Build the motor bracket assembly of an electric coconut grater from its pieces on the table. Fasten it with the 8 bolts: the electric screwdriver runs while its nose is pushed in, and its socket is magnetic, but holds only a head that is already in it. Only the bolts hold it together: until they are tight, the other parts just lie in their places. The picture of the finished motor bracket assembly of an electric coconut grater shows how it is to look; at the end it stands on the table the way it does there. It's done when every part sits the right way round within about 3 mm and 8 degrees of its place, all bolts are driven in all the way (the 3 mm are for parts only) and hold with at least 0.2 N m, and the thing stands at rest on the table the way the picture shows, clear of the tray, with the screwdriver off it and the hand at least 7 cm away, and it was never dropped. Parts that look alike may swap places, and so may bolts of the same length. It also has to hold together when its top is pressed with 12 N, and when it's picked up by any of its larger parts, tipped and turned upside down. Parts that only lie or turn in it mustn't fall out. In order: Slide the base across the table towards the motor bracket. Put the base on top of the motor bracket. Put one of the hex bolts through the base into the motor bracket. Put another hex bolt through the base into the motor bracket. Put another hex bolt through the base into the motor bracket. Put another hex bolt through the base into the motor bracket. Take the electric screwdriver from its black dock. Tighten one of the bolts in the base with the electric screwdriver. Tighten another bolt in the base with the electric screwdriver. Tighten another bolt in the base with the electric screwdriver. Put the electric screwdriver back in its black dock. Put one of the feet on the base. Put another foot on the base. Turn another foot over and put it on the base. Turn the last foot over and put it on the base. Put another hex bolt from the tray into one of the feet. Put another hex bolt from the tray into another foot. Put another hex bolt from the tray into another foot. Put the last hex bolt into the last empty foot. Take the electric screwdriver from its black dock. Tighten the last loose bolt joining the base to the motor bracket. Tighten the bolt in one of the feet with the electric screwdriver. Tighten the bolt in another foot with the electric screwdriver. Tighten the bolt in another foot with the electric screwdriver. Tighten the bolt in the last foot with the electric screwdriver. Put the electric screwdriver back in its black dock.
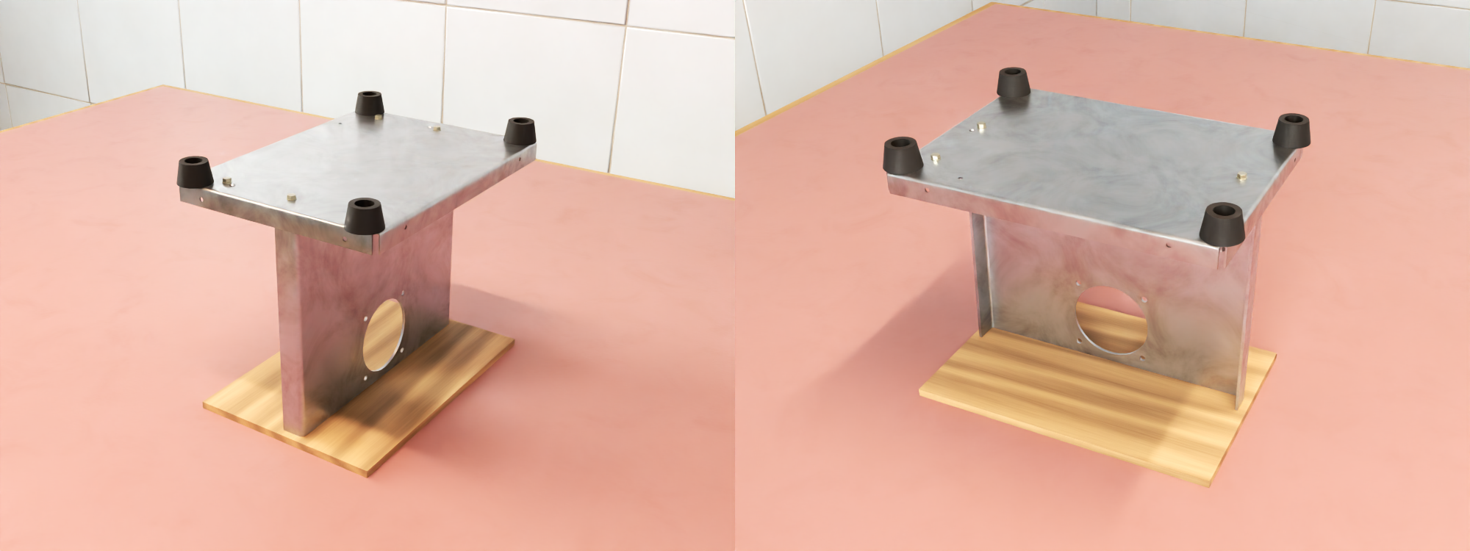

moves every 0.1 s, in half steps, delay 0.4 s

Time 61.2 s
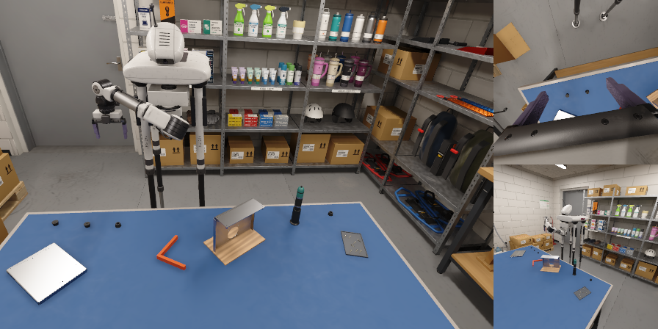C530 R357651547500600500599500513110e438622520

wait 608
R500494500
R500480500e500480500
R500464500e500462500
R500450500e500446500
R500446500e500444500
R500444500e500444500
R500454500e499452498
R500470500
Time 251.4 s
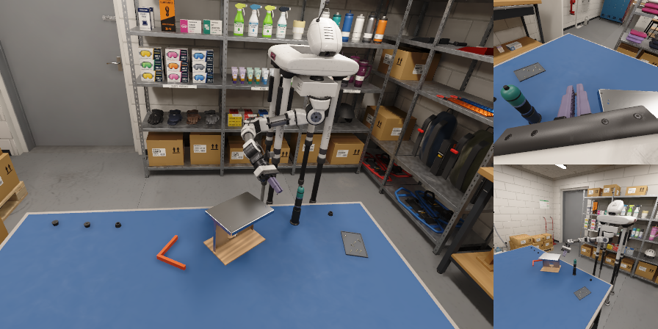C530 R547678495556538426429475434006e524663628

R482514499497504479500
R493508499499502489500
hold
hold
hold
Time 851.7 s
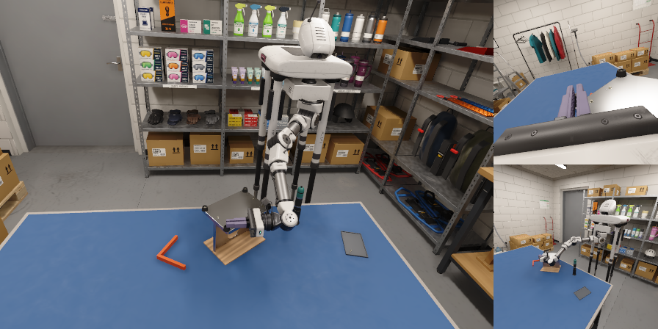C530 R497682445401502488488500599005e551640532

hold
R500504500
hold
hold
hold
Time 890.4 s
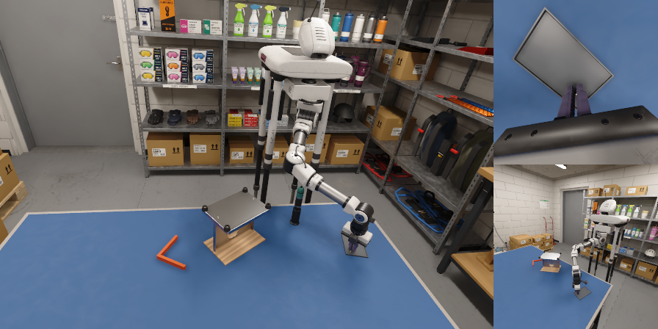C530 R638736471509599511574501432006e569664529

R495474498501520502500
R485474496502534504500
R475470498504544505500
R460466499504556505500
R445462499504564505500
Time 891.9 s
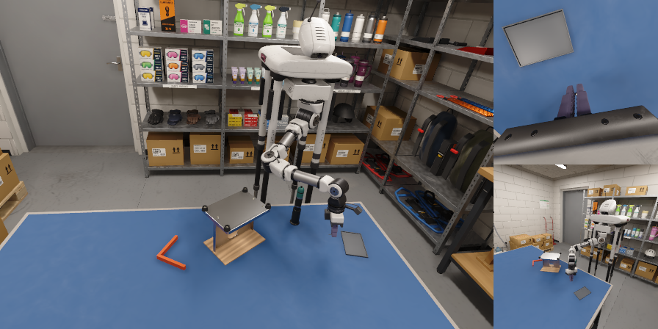C530 R608713471513598485472489405006e539670549

R409448514460554466500
R410446515459550464500
R412444515457544460500e525588621
R411444513456540457500
R409448514451536457500
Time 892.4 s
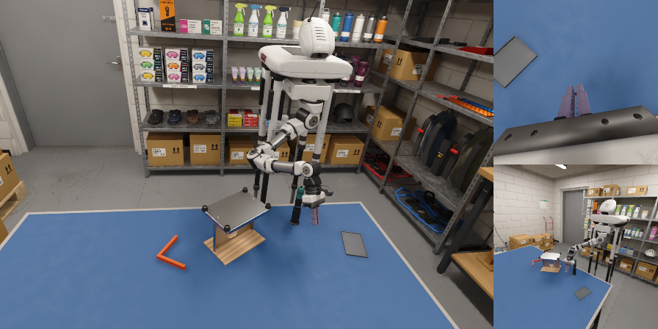C530 R586699473516584448424476439006e528684576

R406452515447530458500
R415456517445520466500
R425462519443512478500
R447472518450508488500e578544559
R463484515460506494500
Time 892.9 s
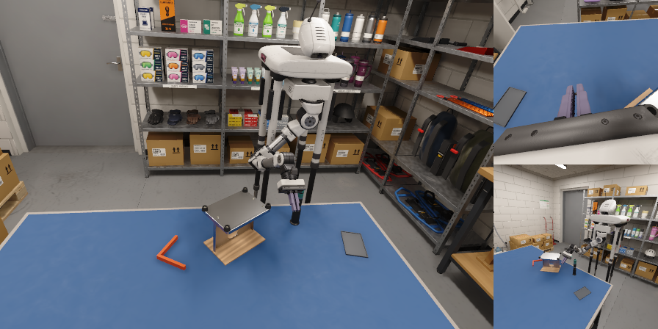C530 R563686477516550415403492477006e540706604

R479492507472504497500
R488496503481502498500
R496498502488500499500
R498500501496500500500
hold
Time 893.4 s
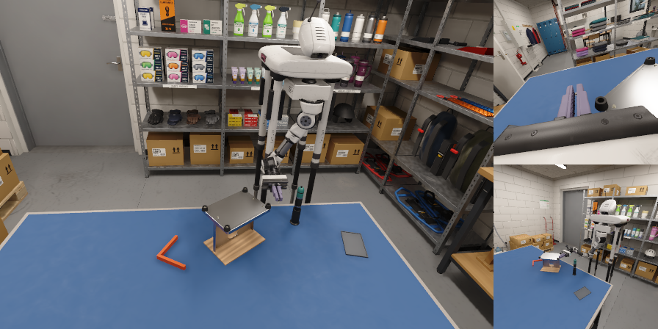C530 R548678481512509401401500488006e558717617

hold
hold
hold
hold
hold
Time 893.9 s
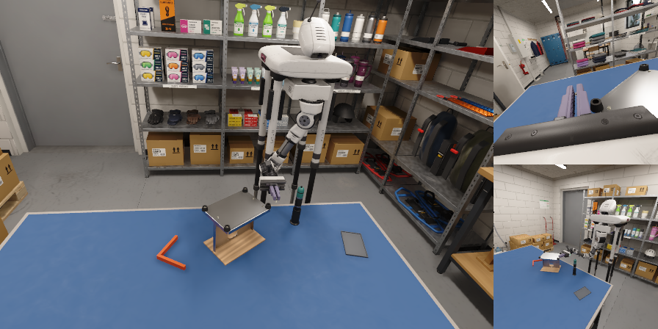C530 R547678481512502401401500488006e559717618

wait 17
R496502500
R487502500
R475504498
R469506499
R469506499
R475506498
R484508499
R493512499
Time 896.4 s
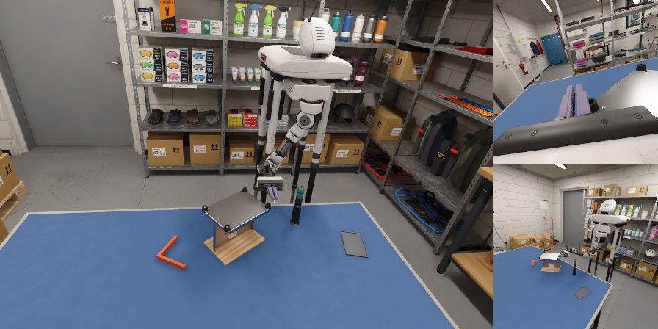C530 R543679481512502401401500488006e556715619

R497514499
R499514498
R499512498
hold
hold
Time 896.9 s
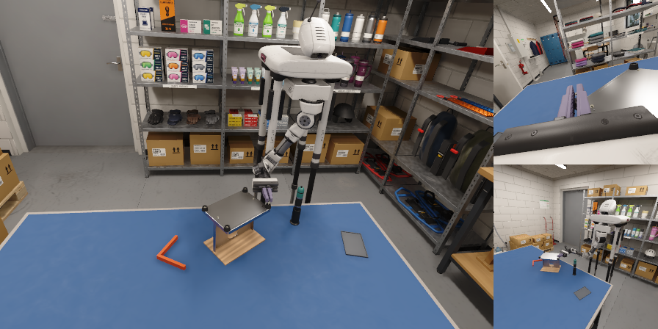C530 R540681481512502401401500488006e554714620

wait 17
R498502501
hold
R500504500
hold
R500504500
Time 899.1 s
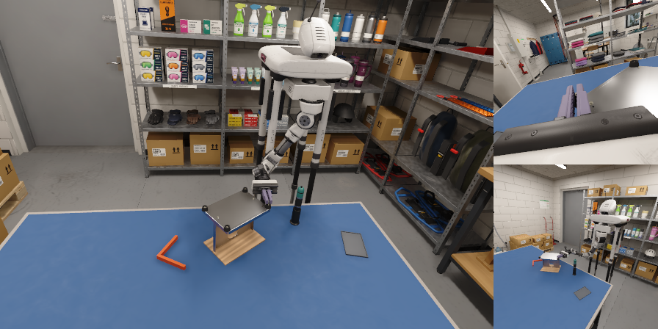C530 R539683481512502401401500488006e554714620

hold
hold
hold
hold
hold
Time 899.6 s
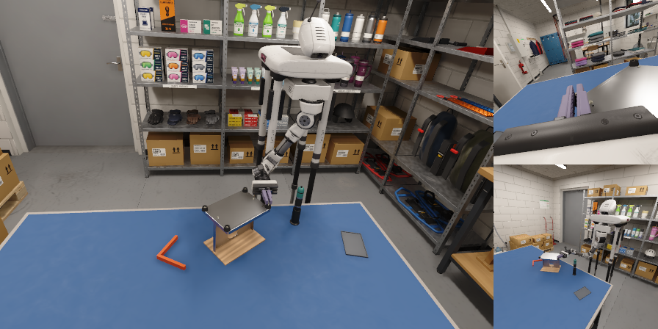C530 R539683481512502401401500488006e554714621

hold
hold
hold
hold
hold
hold
hold
hold
hold
hold
hold
hold
hold
hold
R500498500
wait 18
R498500501500500500532
hold
hold
hold
hold
hold
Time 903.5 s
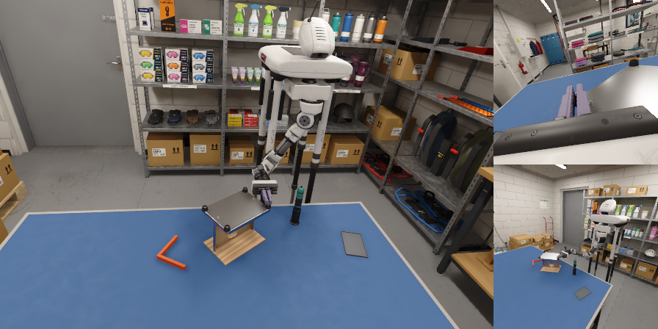C530 R539683481512502401401500488006e554714621

hold
hold
hold
hold
hold
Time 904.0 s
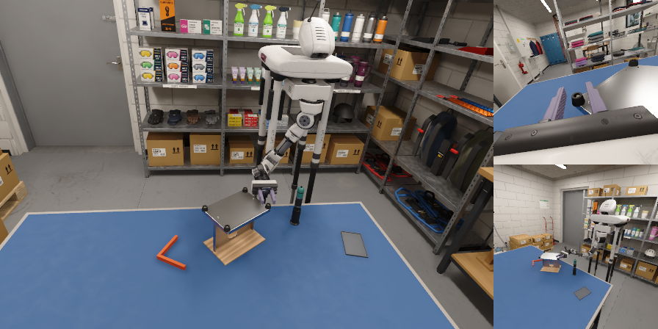C530 R539683481512502401401500488038e554714621

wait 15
R500500500504500500500
R500500500510500502500
R501500497519500502500
R501500497530500504500
R501500497544500504500
R501498497554500506500
R501500497559500508500
R499500498559500508500
R499502498554500506500
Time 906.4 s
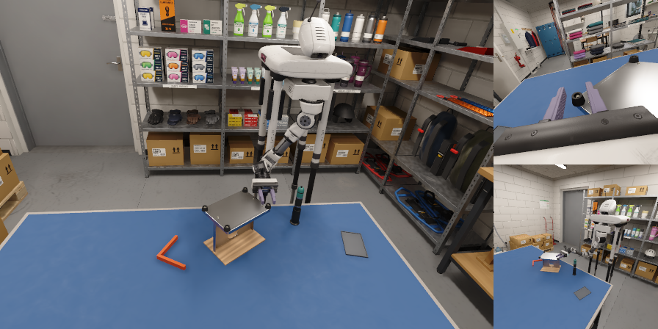C530 R539683481512518402401500488038e546710617

R500502500544500504500
R502502499530500504500
R500500500517500503500
R500500500509500500500
hold
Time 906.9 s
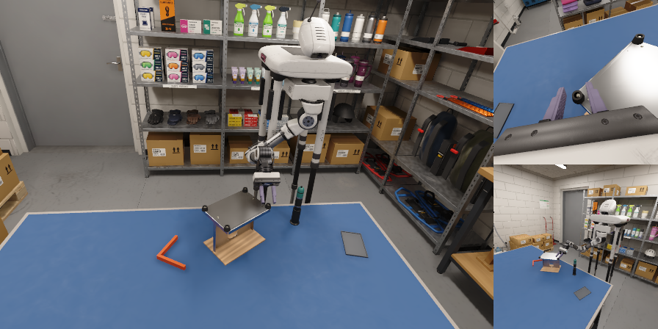C530 R539683480510562422401500488038e524689603

hold
hold
hold
hold
hold
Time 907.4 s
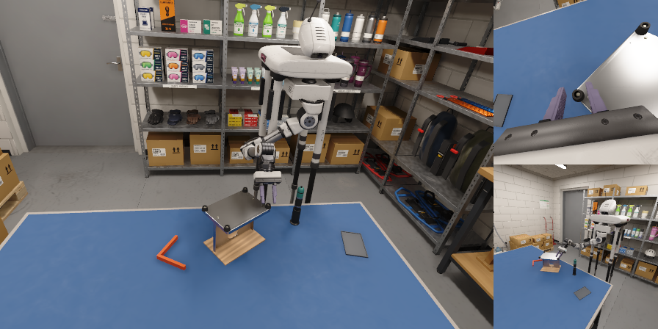C530 R539683480509571430401501488038e521685600

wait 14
R500502500
R500508500
R502514499
R503518501
R501516502
R501510502
R500504500
hold
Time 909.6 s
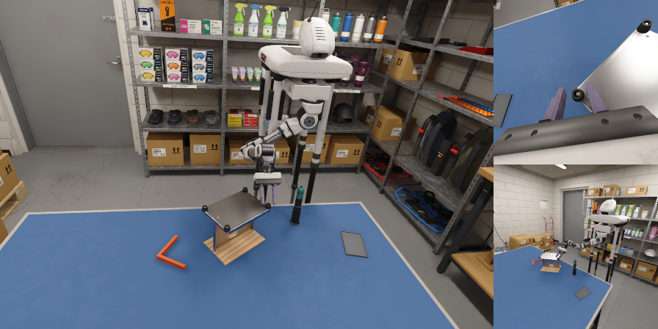C530 R540686480509571430401501488038e522686600

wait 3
R500500500501500502483
hold
R500500500500500500500
hold
hold
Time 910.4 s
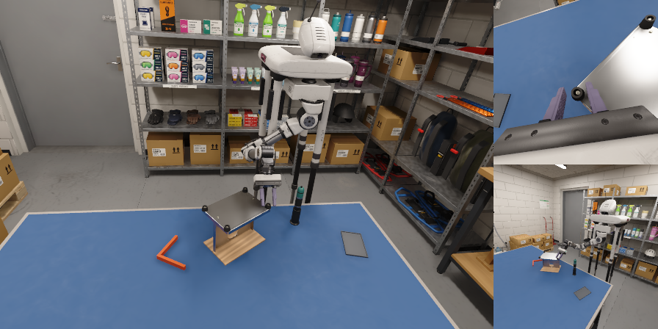C530 R540687480509571430401501488038e522687601

hold
hold
hold
hold
hold
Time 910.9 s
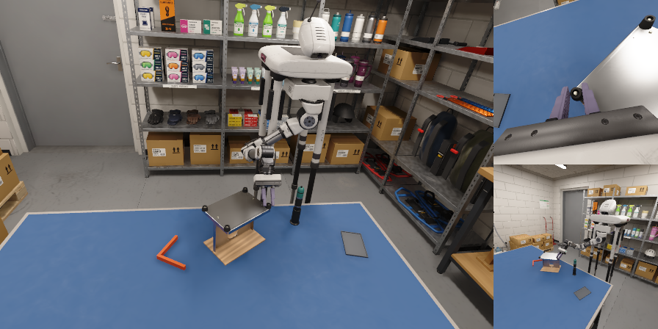C530 R540687480509571430401501488023e522687601

hold
hold
hold
hold
hold
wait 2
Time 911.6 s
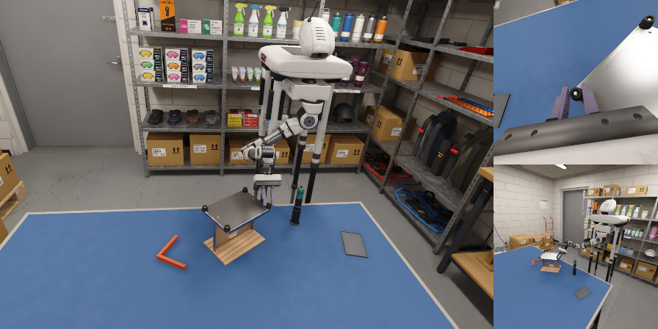C530 R540687480509571430401501488023e522687601

hold
hold
hold
hold
hold
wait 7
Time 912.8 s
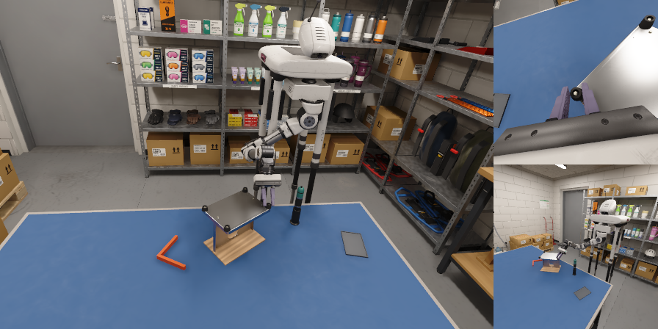C530 R540687480509571430401501488023e522687601

R496500497
R494500496
hold
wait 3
R503500501
hold
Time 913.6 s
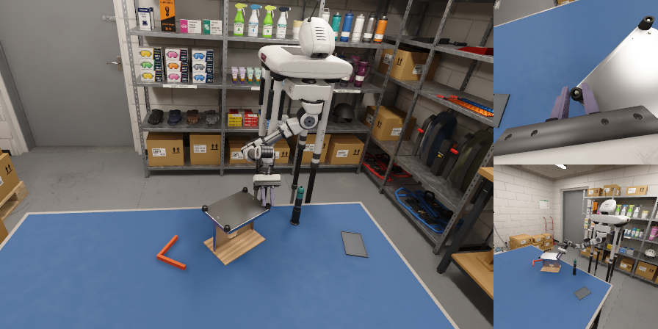C530 R539687480509571430401501488023e522686600

R503500501
hold
hold
hold
hold
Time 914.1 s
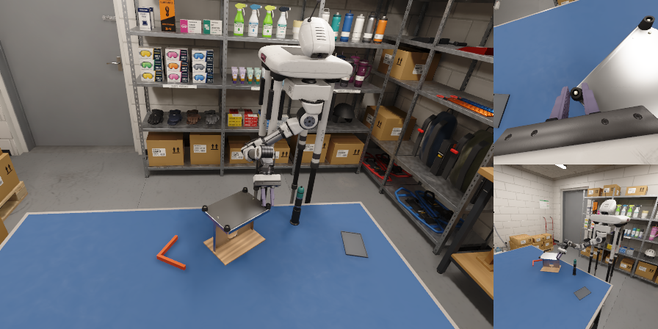C530 R539687480509571430401501488023e522686600

hold
hold
hold
hold
hold
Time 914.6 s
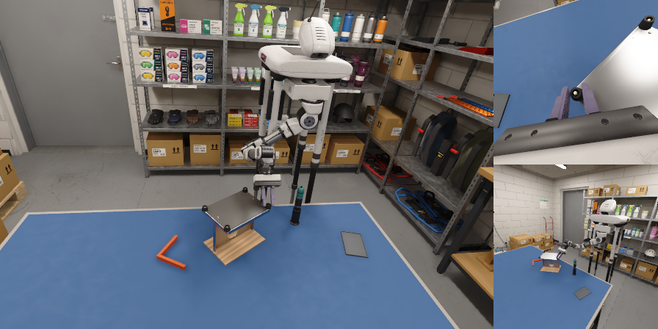C530 R539687480509571430401501488023e522686600

hold
hold
hold
hold
hold
hold
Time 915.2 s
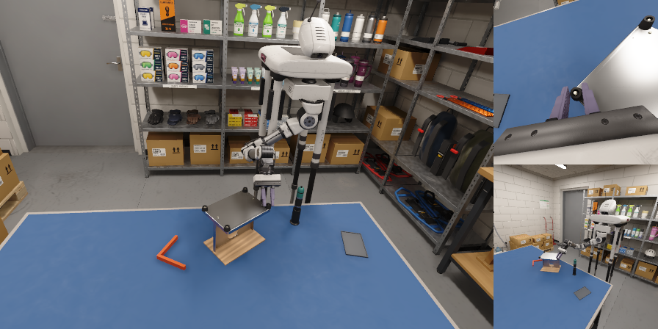C530 R539687480509571430401501488023e522686600

hold
hold
hold
R500500500500500500513
hold
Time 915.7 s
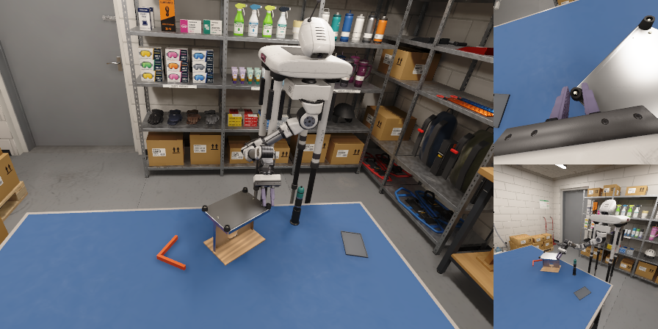C530 R539687480509571430401501488023e522686600

hold
hold
hold
hold
hold
hold
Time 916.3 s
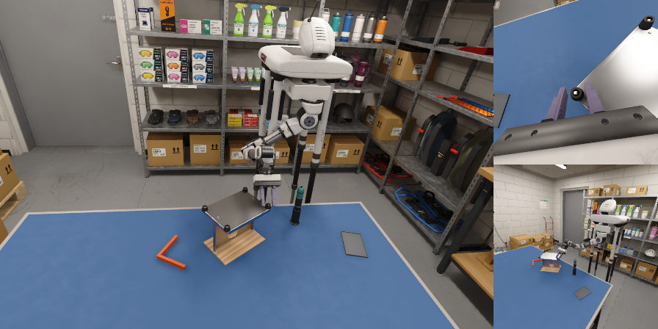C530 R539687480509571430401501488036e522686600

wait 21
R500500500498500501500
R500498500496500500500
R500496500490500498500
R500494500481500498500
R501490502470500496500
R499486503458500495500
R499482503451500494500
R499484503446500494500e584578553
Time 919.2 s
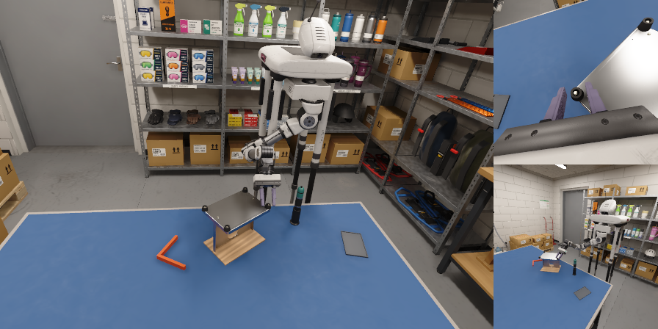C530 R539686480509567427401501488036e524690603

R501488502446500494500
R501492502454500495500
R500494500465500496500
R498498501477502498500
R498500501486502498500
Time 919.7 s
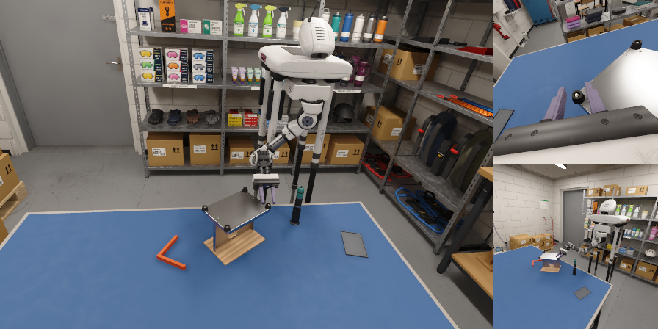C530 R539683480511534407401500488036e542707615

R501500502493500499500
R500500500
hold
hold
hold
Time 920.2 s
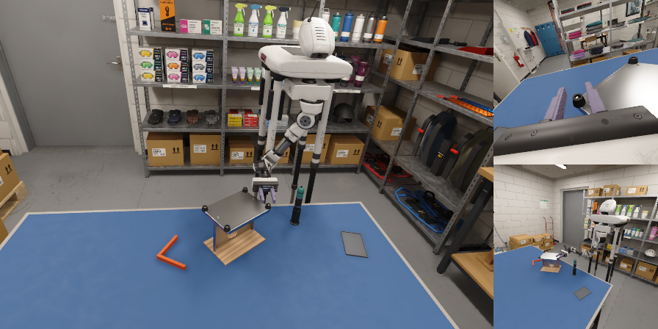C530 R539682481511511401401500489036e552714619

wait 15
R500502500503500501500
R500502500509500500500
R502502499518500501500
R501502497528500503500
R501504497539500504500
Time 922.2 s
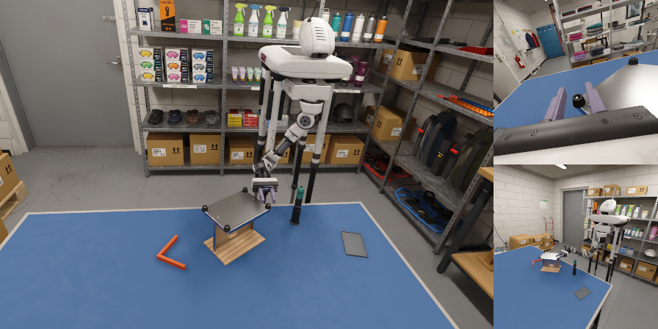C530 R539682481512511401401500488036e552713619

R499504498549500506500
R499504498554500506500
R499506498552500507500
R502506499546500505500
R502504499537500505500
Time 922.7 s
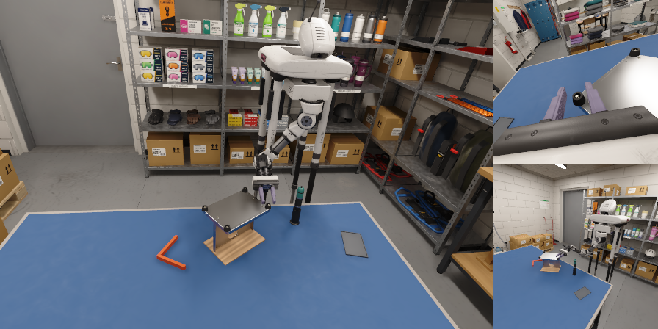C530 R539683480511537408401501488036e539705613

R502502499526500503500
R499500498517500503500
hold
R500500500
hold
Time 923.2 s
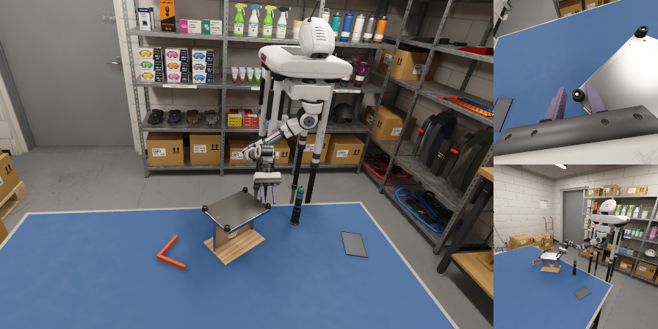C530 R539684480509568427401500488036e523687601

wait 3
R500502500
R500508500
R498512501
R498514501
R498512501
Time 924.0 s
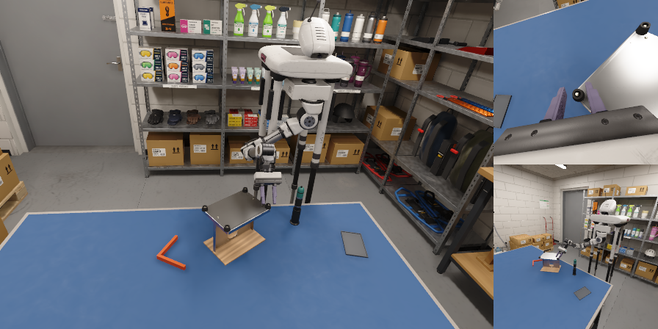C530 R539684480508570429401500488036e522686600

R498508501
hold
hold
hold
hold
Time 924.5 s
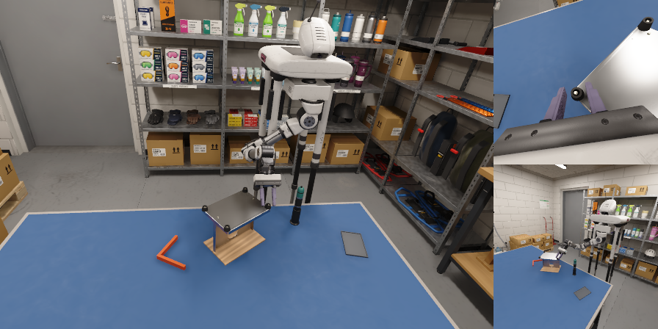C530 R539687480508570429401500488036e523687601

R500500500500500500485
hold
hold
hold
hold
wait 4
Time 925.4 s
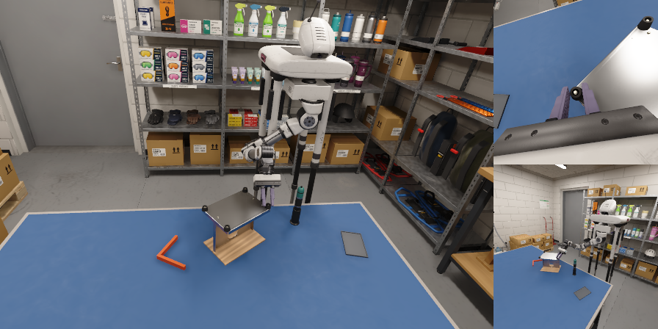C530 R539687480508570429401500488023e523687601

hold
hold
hold
hold
hold
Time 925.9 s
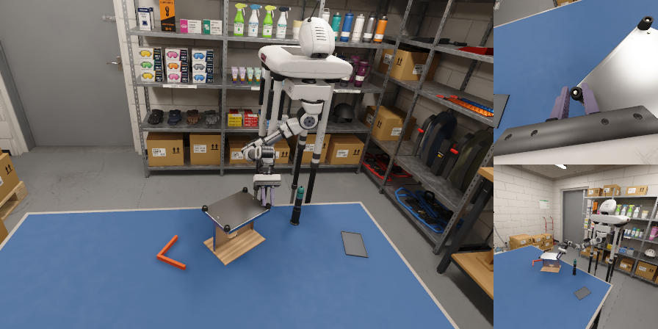C530 R539687480508570429401500488023e523687601

hold
hold
hold
hold
hold
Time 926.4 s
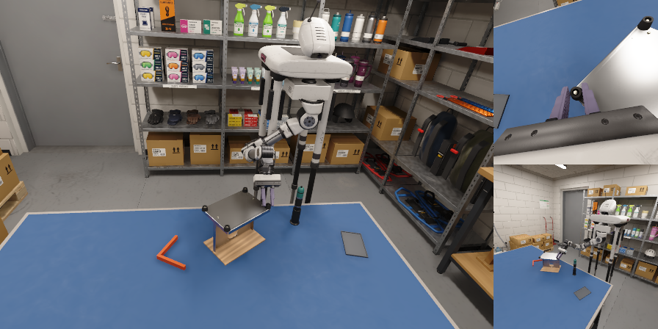C530 R539687480508570429401500488023e523687601

hold
hold
hold
hold
hold
hold
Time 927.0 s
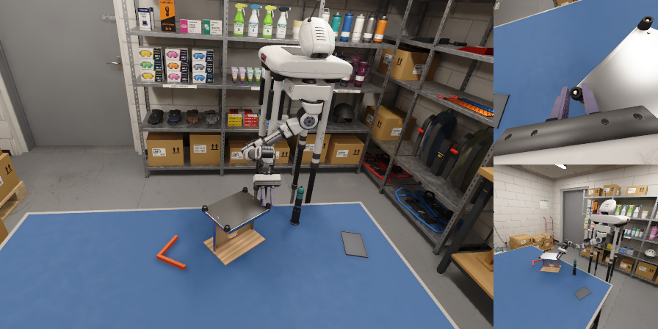C530 R539687480508570429401500488023e523687601

hold
hold
hold
R502500504
R503500505
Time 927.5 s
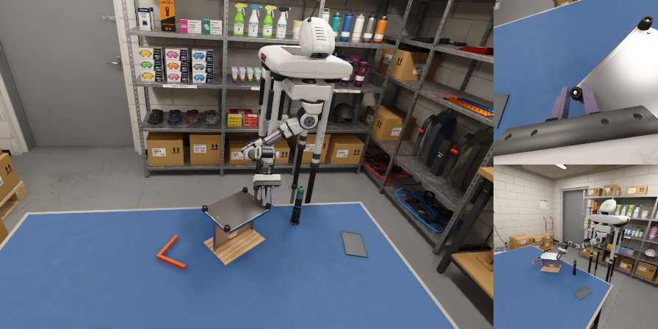C530 R539687480508570429401500488023e523687601

hold
hold
hold
R500502500
hold
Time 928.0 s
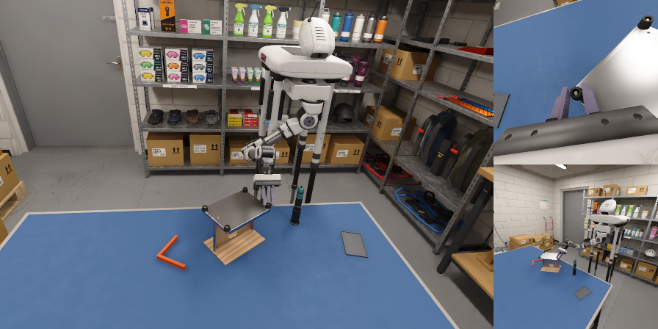C530 R539687481508570429401500489023e523687601

R499502498
hold
hold
hold
hold
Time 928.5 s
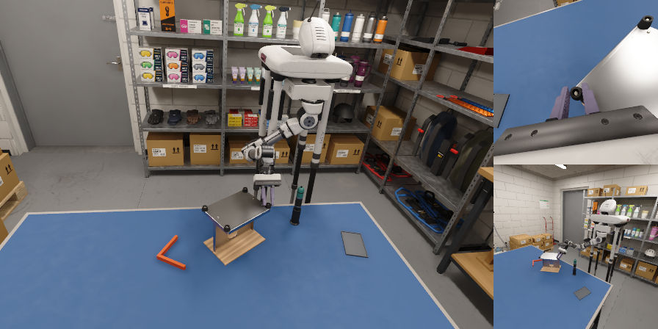C530 R539687481508570429401500488023e523688601

hold
hold
hold
hold
hold
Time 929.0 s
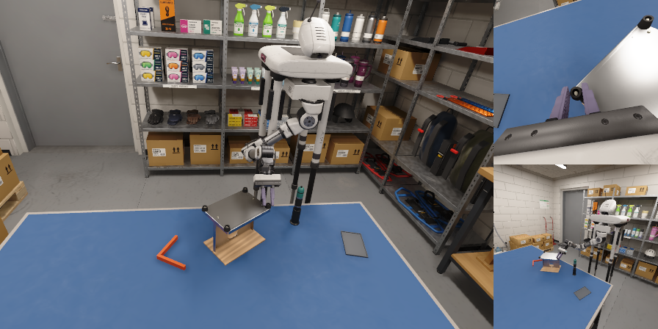C530 R539687480508570429401500488023e523687601

hold
hold
hold
hold
hold
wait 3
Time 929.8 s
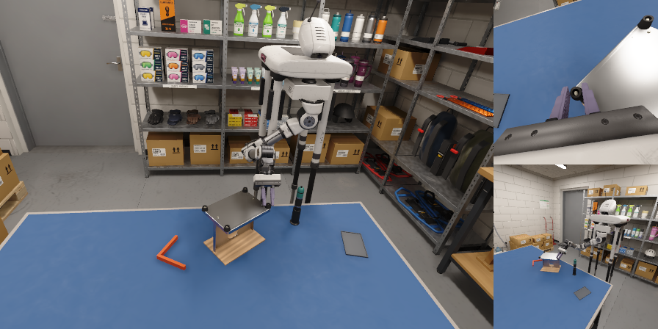C530 R539687480508570429401500488023e523687601

hold
hold
hold
R499500498
hold
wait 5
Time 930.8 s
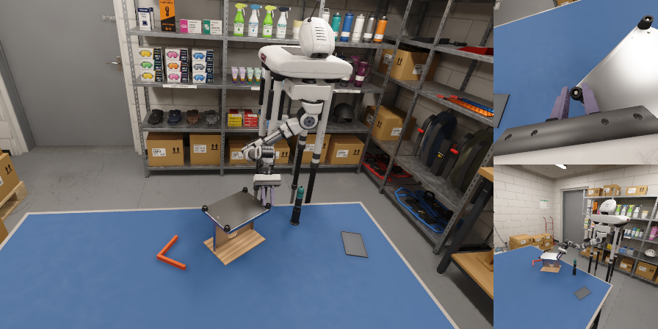C530 R539687480508570429401500488023e523687601

hold
hold
hold
hold
hold
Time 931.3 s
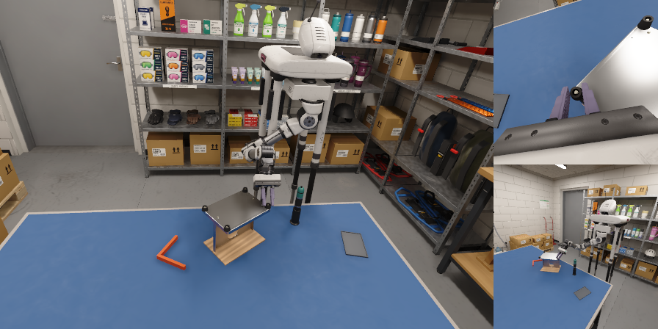C530 R539687480508570429401500488023e523687601

hold
hold
hold
hold
hold
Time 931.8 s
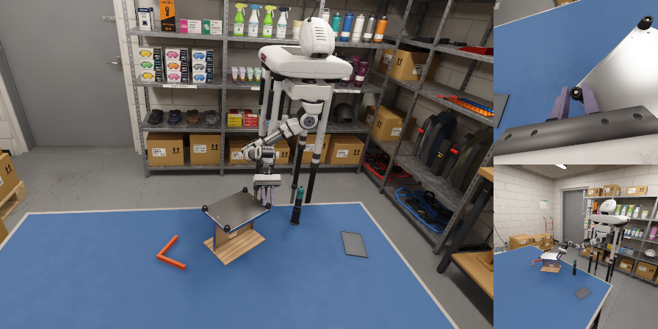C530 R539687480508570429401500488023e523687601

hold
hold
hold
hold
hold
R499500498500500500512
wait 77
R501492502
R503480501
R503458501
R499436498
